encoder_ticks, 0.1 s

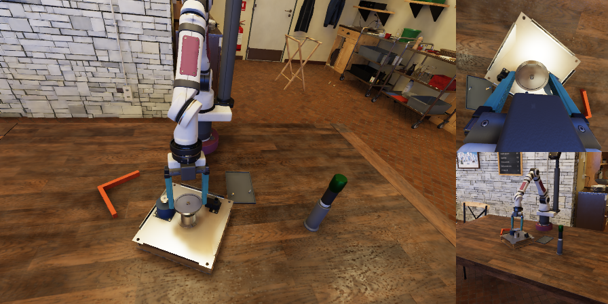R joints 9 27 110 -7 40 -26, 409 -59 882, 16 1 -99, 7 -100 0, 72. Camera 755 -66 1329, -75 20 -62, 17 98 11
2154,2352,3299,1966,2506,1748,72

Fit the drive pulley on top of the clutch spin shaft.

2163,2331,3353,2029,2418,1729,62
